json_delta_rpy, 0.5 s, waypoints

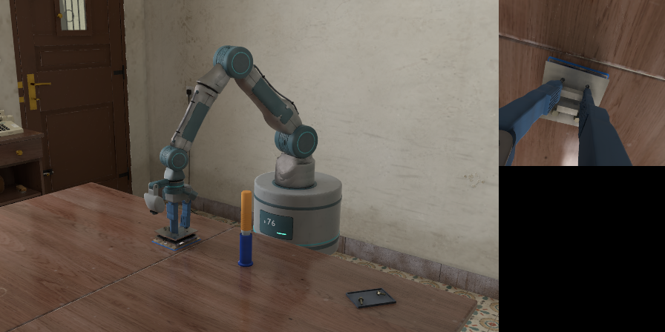R 501 -188 811, 1 0 -100, 100 -8 1, 34. Base. Camera 1751 979 1505, -79 -55 -27, -57 82 1

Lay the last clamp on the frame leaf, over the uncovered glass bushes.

{"arm": {"position": {"x": 0.3, "y": 3.2, "z": -0.3}, "rotation": {"roll": 0.0, "pitch": 0.1, "yaw": 0.0}, "grip": 0.00}}
